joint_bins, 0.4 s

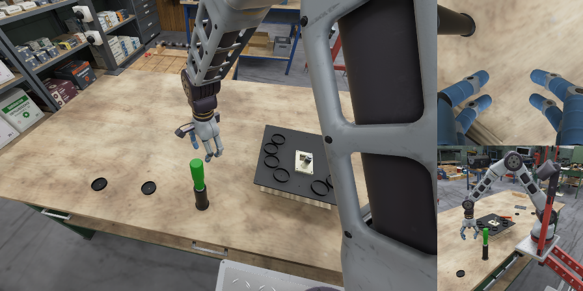R joints -40 33 110 -1 37 -8, 687 332 133, 0 0 -100, 67 74 0, 53, tips 19 -35 146, 18 34 146, -18 35 146, -18 -34 146. Torso joints 405. Base. Head 12 48. Camera 291 206 614, 66 14 -74, 20 -98 0

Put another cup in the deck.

97 136 115 128 133 159 113 128 128 128 128 129 128 128 129 128 128 127 128 128 128 128 128 128 128
